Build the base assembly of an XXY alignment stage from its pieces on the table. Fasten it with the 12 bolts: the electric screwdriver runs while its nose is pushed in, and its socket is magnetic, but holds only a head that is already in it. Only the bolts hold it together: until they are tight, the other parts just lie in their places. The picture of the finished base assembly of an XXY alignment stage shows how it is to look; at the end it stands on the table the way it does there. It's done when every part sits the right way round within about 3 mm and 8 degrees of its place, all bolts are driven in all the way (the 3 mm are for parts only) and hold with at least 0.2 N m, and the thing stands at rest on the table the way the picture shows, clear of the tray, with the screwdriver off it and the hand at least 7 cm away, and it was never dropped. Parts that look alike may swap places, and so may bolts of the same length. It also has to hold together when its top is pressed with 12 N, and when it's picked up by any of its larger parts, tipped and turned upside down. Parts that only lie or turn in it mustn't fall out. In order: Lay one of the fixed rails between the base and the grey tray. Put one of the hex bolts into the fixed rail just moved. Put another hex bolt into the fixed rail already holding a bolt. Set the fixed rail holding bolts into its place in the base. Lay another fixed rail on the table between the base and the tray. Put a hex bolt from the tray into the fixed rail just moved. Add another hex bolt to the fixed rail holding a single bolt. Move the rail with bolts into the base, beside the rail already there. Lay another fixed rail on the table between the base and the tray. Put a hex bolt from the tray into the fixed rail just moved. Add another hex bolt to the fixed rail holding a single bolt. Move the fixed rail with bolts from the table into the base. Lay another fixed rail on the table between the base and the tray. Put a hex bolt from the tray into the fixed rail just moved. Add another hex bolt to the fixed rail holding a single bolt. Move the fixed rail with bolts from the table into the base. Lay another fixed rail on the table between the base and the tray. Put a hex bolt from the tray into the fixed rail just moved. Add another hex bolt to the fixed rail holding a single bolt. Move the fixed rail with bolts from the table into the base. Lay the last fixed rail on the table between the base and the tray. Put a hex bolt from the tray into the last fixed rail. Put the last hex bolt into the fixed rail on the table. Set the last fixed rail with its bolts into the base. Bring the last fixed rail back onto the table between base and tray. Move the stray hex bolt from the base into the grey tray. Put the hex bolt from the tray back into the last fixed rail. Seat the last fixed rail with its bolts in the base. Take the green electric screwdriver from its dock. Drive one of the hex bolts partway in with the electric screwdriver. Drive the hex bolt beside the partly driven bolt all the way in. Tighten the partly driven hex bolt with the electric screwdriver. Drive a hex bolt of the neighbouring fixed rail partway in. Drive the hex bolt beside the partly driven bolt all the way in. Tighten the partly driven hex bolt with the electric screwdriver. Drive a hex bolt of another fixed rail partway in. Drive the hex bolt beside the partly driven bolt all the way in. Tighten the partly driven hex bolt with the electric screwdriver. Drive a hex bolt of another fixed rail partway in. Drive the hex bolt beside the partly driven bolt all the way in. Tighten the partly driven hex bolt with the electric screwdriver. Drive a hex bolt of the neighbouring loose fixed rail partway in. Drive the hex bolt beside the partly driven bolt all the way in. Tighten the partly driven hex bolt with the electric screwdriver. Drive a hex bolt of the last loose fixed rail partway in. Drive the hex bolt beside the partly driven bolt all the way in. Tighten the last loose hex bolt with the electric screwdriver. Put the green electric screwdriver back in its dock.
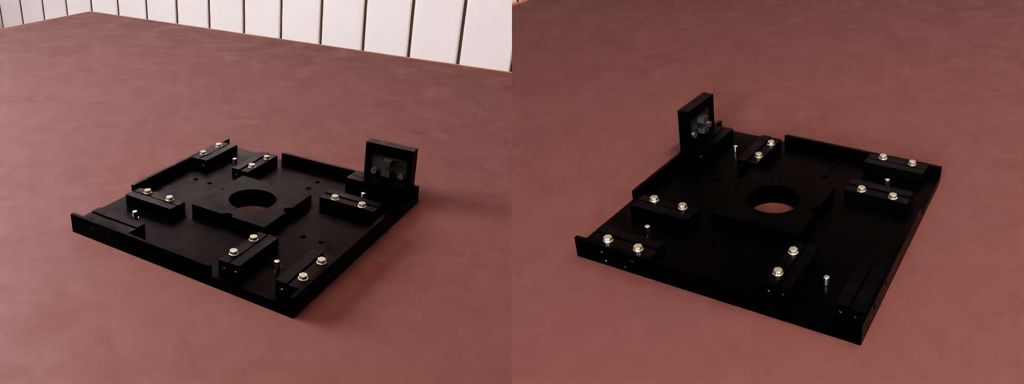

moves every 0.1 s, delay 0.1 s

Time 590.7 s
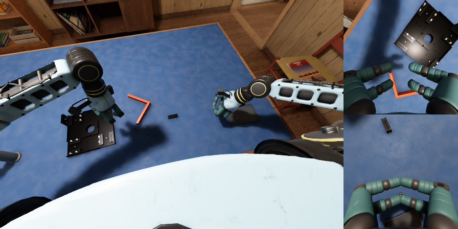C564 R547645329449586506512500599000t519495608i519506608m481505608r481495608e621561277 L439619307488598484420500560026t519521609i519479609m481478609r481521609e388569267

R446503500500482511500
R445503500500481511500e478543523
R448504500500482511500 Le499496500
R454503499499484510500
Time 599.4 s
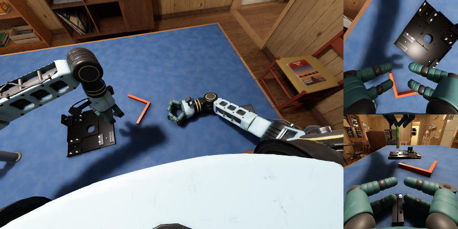C564 R493650325404513477476500597010t519487609i519513609m481513609r481485609e588608281 L439619307488598484420500560026t519521609i519479609m481478609r481521609e388568267

hold
R501499499r500501500
R502498500r500502500
R505496500
R508493501r500502500
R512488501e514492502
R515481502500501499500t500501500i500499500m500499500r500501500
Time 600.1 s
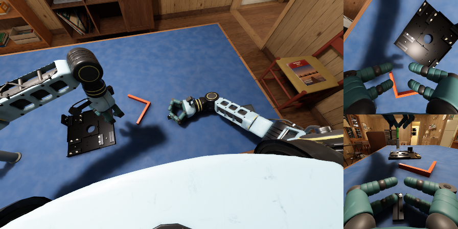C564 R495649326404513477477500597010t519487609i519513609m481513609r481487609e590607281 L439619307488598484420500560026t519521609i519479609m481478609r481521609e388568267

R521474502501502496500t500502499i500498499m500498499r500502499
R528468500502504492500t500503498i500495497m500495497r500505497
R536469496503506486500t500505496i500492495m500492495r500508495
R543473491504509480500t500500501i500500501m500500501r500501501
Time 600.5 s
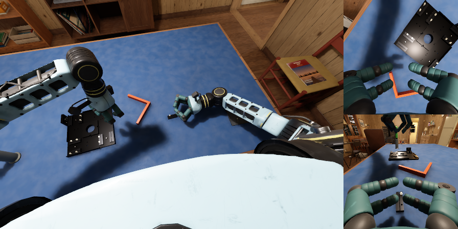C564 R502641326404519480479500598004t519490608i519510608m481510608r481489608e597601281 L439619307488598484420500560026t519521609i519479609m481478609r481521609e388568267

R550483487504512474500m500502502r500498502
R555495485503514469500
R558504484502516466500
R560511485501516464500
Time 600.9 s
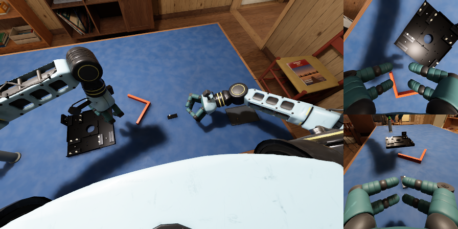C564 R518638324412546493493501600005t519489609i519511609m481510609r481489608e614583277 L439619307488598484420500560026t519521609i519479609m481478609r481521609e387568267

R561513485499517464500
R562514486498517464500
R561513487496518465500
R559513487495520467500
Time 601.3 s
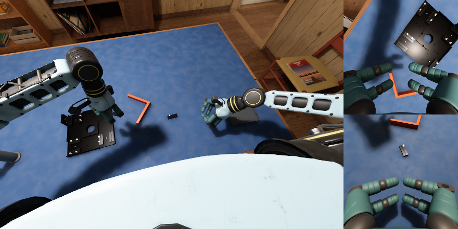C564 R538643320436576507511501599006t519489609i519511609m481511609r481489609e622559275 L439619307488598483420500560026t519521609i519479609m481478609r481521609e387568267

R555511489494524471500
R551509490493529476500
R546506492494535482500
R543504494495540488500
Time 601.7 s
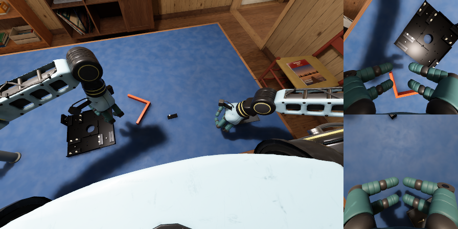C564 R558647316466593515541501591006t519489609i519511609m481511609r481489609e622544274 L439619307488598484420500560026t519521609i519479609m481478609r481521609e387568267

R540502495496544492500
R538500495496546495500
R537500496496547496500
R536500496496547497500
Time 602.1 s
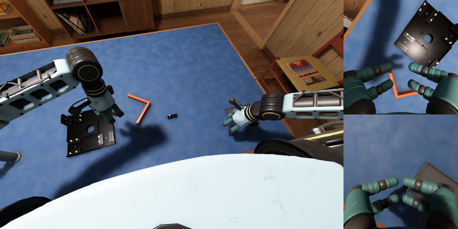C564 R569648315480596522574500567006t519489609i519511609m481511609r481489609e622539273 L439619307488598484420500560026t519521609i519479609m481478609r481521609e387568267

R534500496496544497500
R531500496496540498500
R526500496497532498500
R519500497498524499500
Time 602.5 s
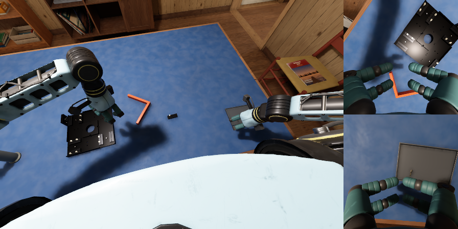C564 R582648313494597524597500523006t519489609i519511609m481511609r481489609e622535269 L439619307488598484420500560026t519521609i519479609m481478609r481521609e387568267

R511499498499515499500
R506499498
hold
hold
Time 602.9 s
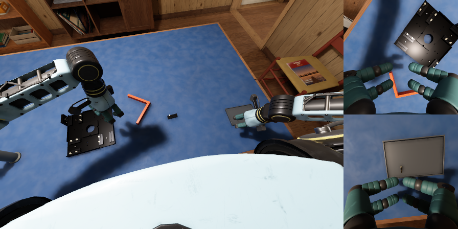C564 R585648312498597523599500510006t519489609i519511609m481511609r481489609e622535269 L439619307488598484420500560026t519521609i519479609m481478609r481521609e387568267

R500500499500501500500
hold
hold
hold
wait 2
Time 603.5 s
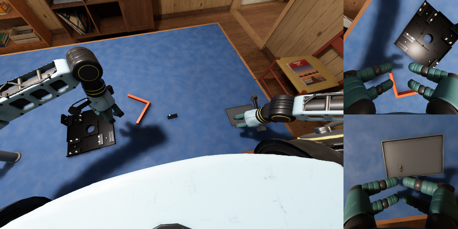C564 R585648312498597523600500510006t519489609i519511609m481511609r481489609e622535269 L439619307488598484420500560026t519521609i519479609m481478609r481521609e387568267

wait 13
R499500502
R499501506500499500500
R498504514
R497507522500498500500
R496511527500498500500
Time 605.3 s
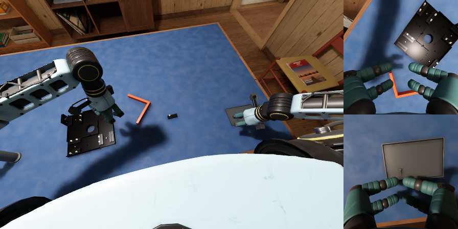C564 R584649316498597523599500511006t519489609i519511609m481511609r481489609e622538270 L439619307488598484420500560026t519521609i519479609m481478609r481521609e387568267

R496514528500498500500
R497515524501498500500
R498516516
R499515509
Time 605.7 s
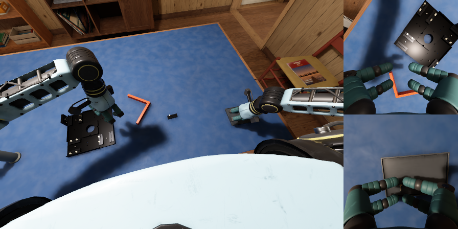C564 R583654324497597523599500513006t519489609i519511609m481511609r481489609e623547273 L439619307488598484420500560026t519521609i519479609m481478609r481521609e387568267

R499513504
R500510502
R499508500
R500506499
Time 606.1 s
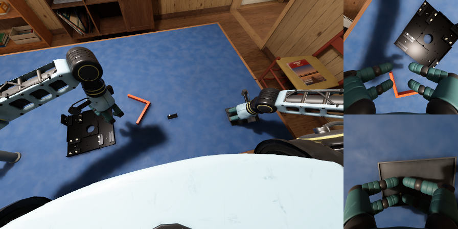C564 R583658325497597523599500513006t519489609i519511609m481511609r481489609e623551274 L439619307488598484420500560026t519521609i519479609m481478609r481521609e387568267

hold
R500503499
Rm500501501
R500502499r500499502
Rm500502502
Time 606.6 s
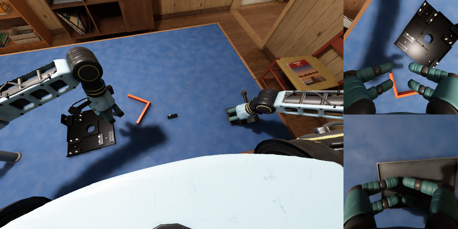C564 R583658326497597523599500513006t519489609i519511609m481510608r481490608e623552274 L439619307488598484420500560026t519521609i519479609m481478609r481521609e388568267

Rt500502499i500499500m500501502
Rt500505500i500495500m500497502r500504502
Rt500505500
Rt500505500i500495500m500496501r500504501
R500502499i500496500m500496501r500504501
Rt500502498i500498498m500499500r500501500
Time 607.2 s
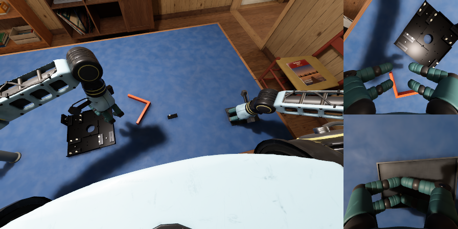C564 R583658326497597523599500513000t519494610i519507609m481507608r481493608e623552274 L439619307488598484420500560026t519521609i519479609m481478609r481521609e388568267

Rt500503497i500495496m500498499r500502499
hold
Rr500502499
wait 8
R500500499
hold
R500497499
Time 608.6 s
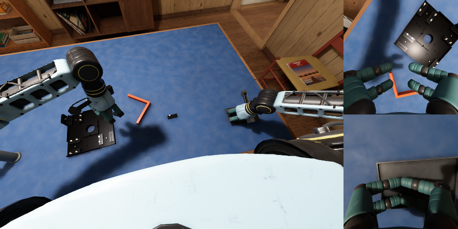C564 R583658325497597523599500513000t519495609i519507609m481505607r481495607e623552274 L439619307488598484420500560026t519521609i519479609m481478609r481521609e388568267

R500494499
R499489499500499500500
R497483499501498500500t500503498i500495497m500498499r500502499
R492477500502494500500m500497498r500503498
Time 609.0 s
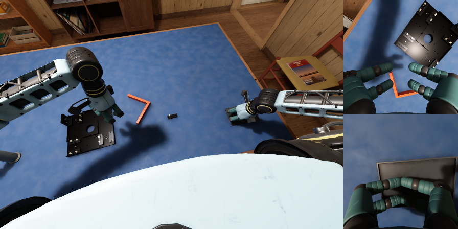C564 R583657325497597523599500513000t519495609i519507609m481505607r481495607e623550273 L439619307488598484420500560026t519521609i519479609m481478609r481521609e387568267

R486473500503490500500t500504498i500494496m500496498r500504498
R477474500505484501500t500504497i500493495m500496497r500504497
R470476500506478502500t500505497m500495497r500505497
R462482500508472503500t500505496i500492494m500495496r500505496
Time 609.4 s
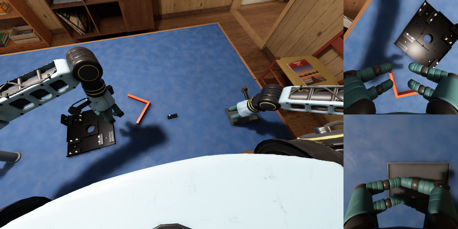C564 R579649326494596526597499524000t519495609i519506609m481505608r481495608e623545272 L439619307488598484420500560026t519521609i519479609m481478609r481521609e387568267

R457489500509468504500m500494495r500506495
R453495500510465506500t500505496i500491494m500493495
R452498501510463507500t500506496i500491493r500507495
R450499502509462508500
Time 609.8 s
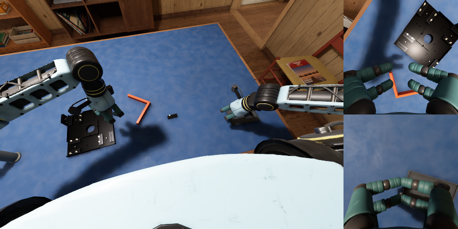C564 R567646327483594530586499551000t519495608i519506609m481505608r481495608e623546273 L439619307488598484420500560026t519521609i519479609m481478609r481521609e387568267

R449500502508462509500
R448501502508462510500
R448501502507462511500
R448502502506462512500
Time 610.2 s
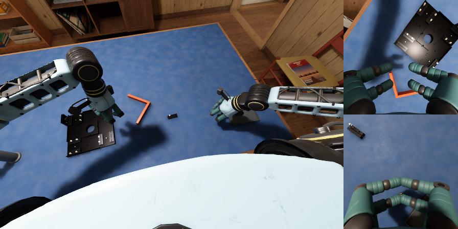C564 R549646328460588526554500584000t519495609i519506609m481505608r481496608e622558276 L439619307488598484420500560026t519521609i519479609m481478609r481521609e387568267

R448502503505461512500
R449503503504461513500
R448502503502461513500
R452502502501464512500
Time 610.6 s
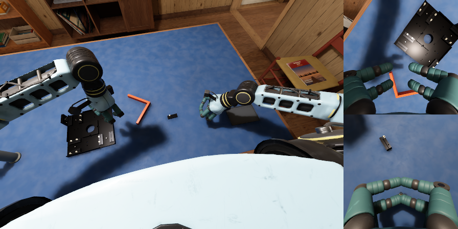C564 R532647329442581509517500599000t519495609i519506609m481505608r481496608e617573280 L439619307488598484420500560026t519521609i519479609m481478609r481521609e387568267

R457501501500468511500
R466500500500475509500
R475499500500482506500
R484499500500489504500
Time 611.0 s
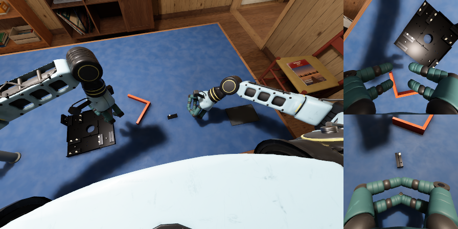C564 R518647329434574488484501599000t519495609i519506609m481505608r481496608e609585285 L439619307488598484420500560026t519521609i519479609m481478609r481521609e388568267

hold
hold
hold
hold
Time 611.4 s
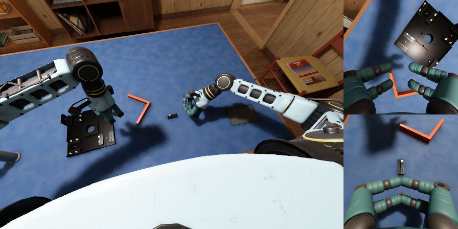C564 R515647329433572484477500597000t519495609i519506609m481505608r481496608e607587287 L439619307488598484420500560026t519521609i519479609m481478609r481521609e388568267

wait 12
R498499498
R494498498500499502500
R487498497499499506500
R477498496498498510500e489511504
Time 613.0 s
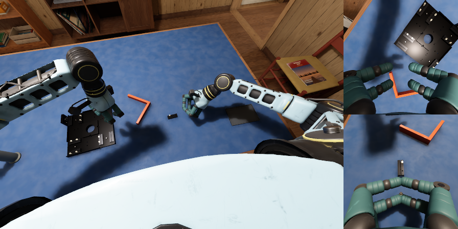C564 R514647329432572483476500597000t519495609i519506609m481505608r481496608e607587287 L439619307488598484420500560026t519521609i519479609m481478609r481521609e388568267

R469498494497498513500
R465499493496498515500
R468502494496498515500
R475506495497499513500
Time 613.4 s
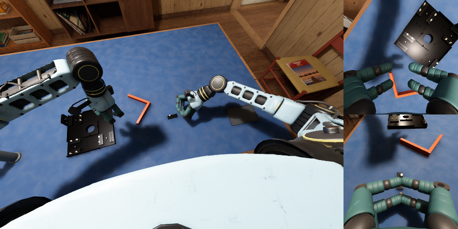C564 R504646327423560479474500597000t519495609i519506609m481505608r481496608e601593288 L439619307488598484420500560026t519521609i519479609m481478609r481521609e388568267

R482508496498499510500
R488508497498500507500
R493506497499500505500
R496506497t500503497i500494496m500496497r500503497
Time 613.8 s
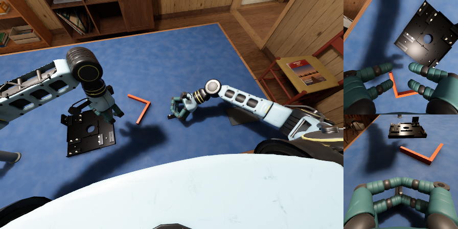C564 R499649326418552477473500596000t519495609i519506609m481505608r481496608e598597287 L439619307488598484420500560026t519521609i519479609m481478609r481521609e388568267

R497505498t500502499i500496498m500499499r500501499
R498505499
R498504499
R499503499t500503498i500496497
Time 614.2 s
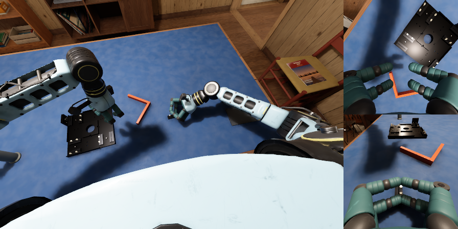C564 R498650326417551477473500596000t519495609i519506609m481505608r481496608e597598287 L439619307488598484420500560026t519521609i519479609m481478609r481521609e388568267

R499502499i500495497m500498499r500502499
R499502499
hold
R499501499
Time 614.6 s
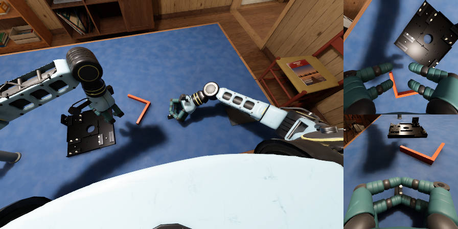C564 R497651326417551477473500596000t519495609i519506609m481505608r481496608e596599287 L439619307488598484420500560026t519521609i519479609m481478609r481521609e388568267

R499501499
hold
R499500498500500501500
R499500499499500502500
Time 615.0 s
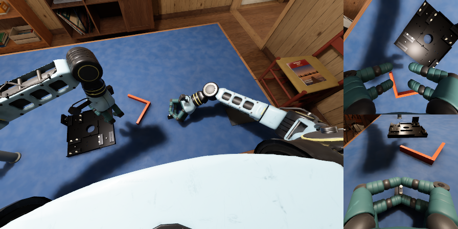C564 R497652326417551477473500596000t519495609i519506609m481505608r481496608e596599287 L439619307488598484420500560026t519521609i519479609m481478609r481521609e388568267

R499499499498500505500
R500499500497500509500
R501499500497500513500
R503499500496500515500
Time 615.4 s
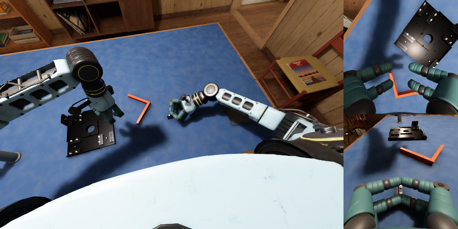C564 R497651326413544475473501596000t519495609i519506609m481505608r481496608e595601285 L439619307488598484420500560026t519521609i519479609m481478609r481521609e388568267

R503498500496500516500
R504498500496500517500
R504499500496500517500
R504499500495501517500
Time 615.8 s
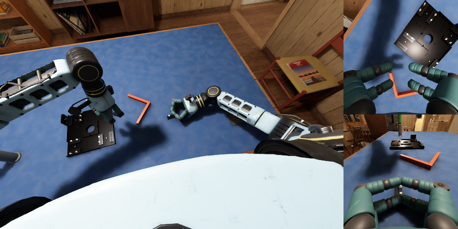C564 R498650326408529474473500596000t519495609i519506609m481505608r481496608e593604283 L439619307488598484420500560026t519521609i519479609m481478609r481521609e388568267

R503499500496501515500
hold
hold
hold
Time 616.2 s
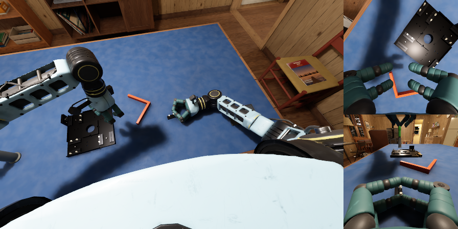C564 R499650326405514474473500596000t519495609i519506609m481505608r481496608e589607281 L439619307488598484420500560026t519521609i519479609m481478609r481521609e388568267

hold
hold
hold
hold
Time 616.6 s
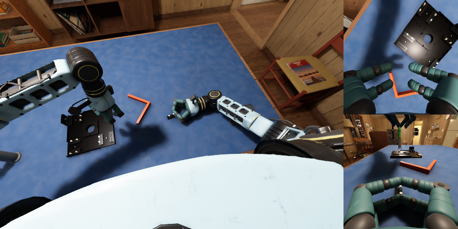C564 R499650326404513474473500596000t519495609i519506609m481505608r481496608e589607281 L439619307488598484420500560026t519521609i519479609m481478609r481521609e388568267

hold
hold
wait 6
Rt500502498i500497497m500500499r500500499 L504501500500501500500
Rt500497499i500502498m500504500r500496500 L509503502501502499500
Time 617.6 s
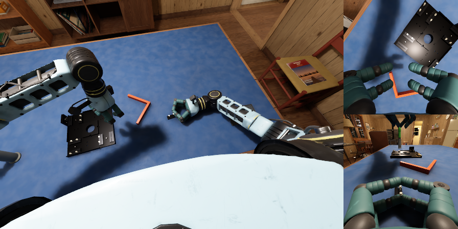C564 R498650326404513474473500596000t519495609i519506609m481505608r481496608e589607281 L439619307488598484420500560026t519521609i519479609m481478609r481521609e388568267

Rt500493500i500506500m500508501r500492501 L519507505501505499500
Rt500493500i500506500r500492501 L529511508501509499500
Rr500494501 L541517512501512499500
L551521514502515499500
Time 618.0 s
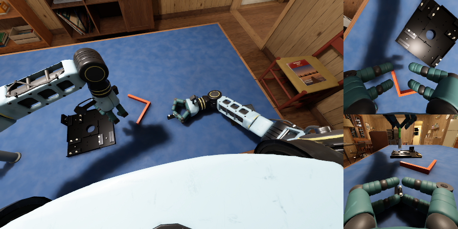C564 R499650326404513474473500596007t519488609i519511609m481511609r481489608e589607281 L445621309487598485423500564026t519521609i519479609m481478609r481521609e393570272

R502499500 L557524515502516498500
R503499500 L560525515502517498500
R505496500 L561525514503518498500
R508494501 L562525513503518498500
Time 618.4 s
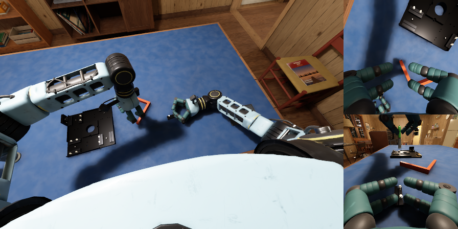C564 R499650327404513474473500596009t519487609i519513609m481513609r481487609e589607281 L460628313487598487434501575026t519521609i519479609m481478609r481521609e402574280

R512488502 L561525513503518497500
R515482503500499499500 L560524514502518497500
R519474503501499496500e523482503 L559524514502518497500e554506516
R523468504502499491500 L559525515502518497500
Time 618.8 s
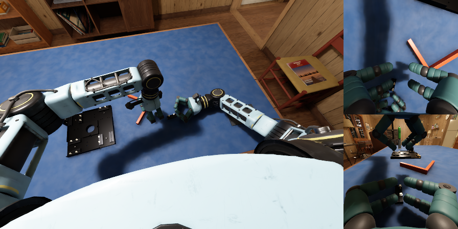C564 R502647327405514474473500596010t519487609i519513609m481513609r481487609e591606281 L478636318486599491449501586026t519521609i519479609m481478609r481521609e418577287

R528466504505499484500 L556523514503517497500
R533468503507499477500 L551520512503515497500
R539473503509498470500 L540515508502512497500
R543478504511498464500 L529511506502509498500
